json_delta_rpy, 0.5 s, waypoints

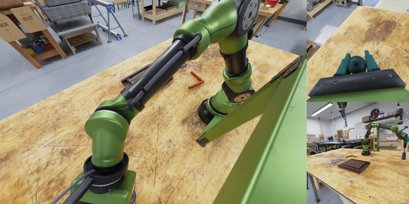R 28 585 238, -47 61 -64, 79 61 0, 41. Camera 32 450 536, 41 -40 -82, -69 -72 0

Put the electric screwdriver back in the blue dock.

{"arm": {"position": {"x": 0.2, "y": -0.2, "z": -47.1}, "rotation": {"roll": -0.1, "pitch": -0.1, "yaw": 0.0}, "grip": 0.34}}
